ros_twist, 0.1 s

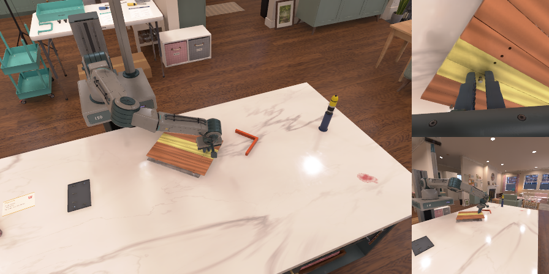R 453 372 56, -36 1 -93, -11 -99 3, 12. Base. Camera 1300 31 1047, -66 26 -70, 38 92 -1

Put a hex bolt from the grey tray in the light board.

twist: {linear: {x: -0.001, y: -0.042, z: 0.061}, angular: {x: -0.02, y: -0.08, z: 0.13}}
gripper: {position: 0.012}
cmd_vel: {linear: {x: 0.000, y: 0.000}, angular: {z: 0.00}}
